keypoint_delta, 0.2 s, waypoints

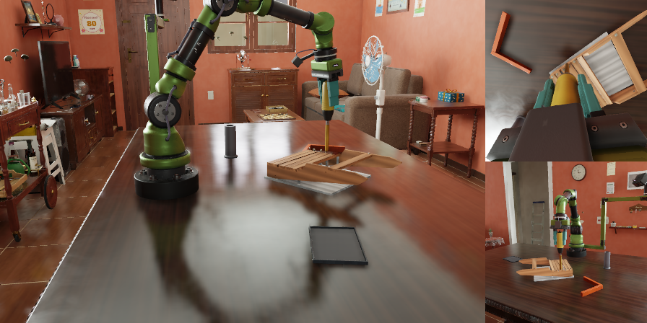R 257 173 1296, 14 99 5, 37 0 -93, 37. Camera 382, 0 27 96, 100 2 0

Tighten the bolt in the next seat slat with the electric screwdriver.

R501500500501500488494500507
